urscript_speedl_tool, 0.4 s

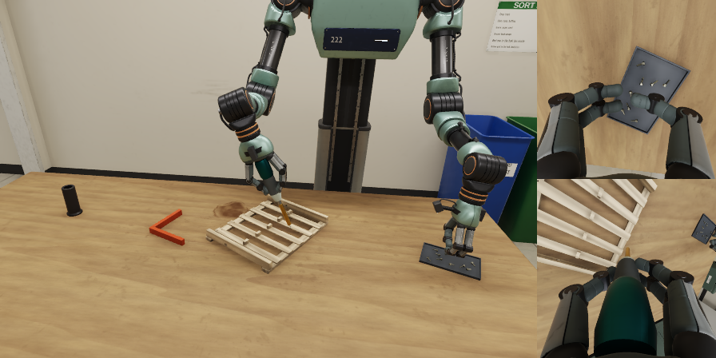R 14 410 813, 39 92 -6, 91 -39 -11, 21, tips 0 -20 145, 12 19 146, -12 17 146. L 484 553 733, -16 98 -8, 16 11 98, 9, tips 0 14 129, 12 -13 131, -12 -12 130. Base. Camera 605, 0 43 90, 100 -1 0

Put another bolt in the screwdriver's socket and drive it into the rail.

speedl(in_tool([0.059, -0.203, -0.059, 0.57, 0.02, -0.04]), a=5) # right
rq_move(242) # right
set_thumb([0.000, 0.000, 0.000]) # right
set_index([0.000, -0.003, -0.001]) # right
set_middle([0.000, 0.000, 0.000]) # right
speedl(in_tool([-0.163, 0.032, 0.026, -0.03, -0.56, 0.81]), a=5) # left
rq_move(237) # left
set_thumb([0.000, 0.000, 0.000]) # left
set_index([0.000, 0.000, 0.000]) # left
set_middle([0.000, 0.000, 0.000]) # left
set_base([0.000, 0.000, 0.000])
